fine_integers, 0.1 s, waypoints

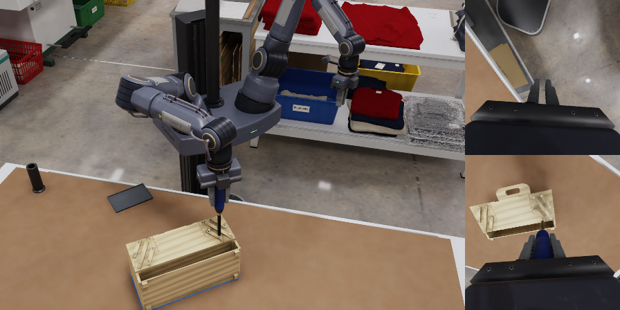R 560 -328 317, 0 0 -100, 24 97 0, 30. L 345 330 312, 0 -1 -100, -26 97 -1, 11. Base. Camera 1339 -799 1186, -66 43 -62, 54 84 2
56000,-32810,31719,-3751,-31140,-49,2973,34484,33007,31230,4127,-31085,164,1109,0,0,0

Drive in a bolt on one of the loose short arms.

55269,-33615,31472,-3793,-31149,-66,37,34427,32955,31264,4040,-31223,141,1109,0,0,0
